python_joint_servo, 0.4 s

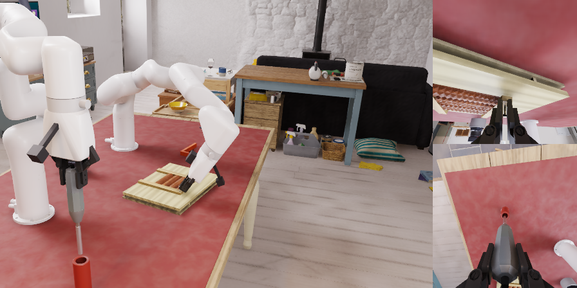R joints -14 -5 -24 105 -2 79 59, 415 -618 327, 0 0 -100, -99 11 0, 33. L joints 25 58 16 59 9 87 47, 497 -75 63, -53 -9 -84, 21 -98 -3, 6. Camera 899 -1329 713, -22 91 -35, 97 25 4
right.servo_j([-0.236, -0.082, -0.424, 1.840, -0.036, 1.382, 1.031])
right.gripper.move(0.033)
left.servo_j([0.441, 1.017, 0.286, 1.031, 0.164, 1.521, 0.818])
left.gripper.move(0.006)

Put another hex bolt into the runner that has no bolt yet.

right.servo_j([-0.236, -0.083, -0.424, 1.837, -0.036, 1.385, 1.032])
right.gripper.move(0.020)
left.servo_j([0.441, 1.019, 0.285, 1.037, 0.164, 1.513, 0.816])
left.gripper.move(0.000)
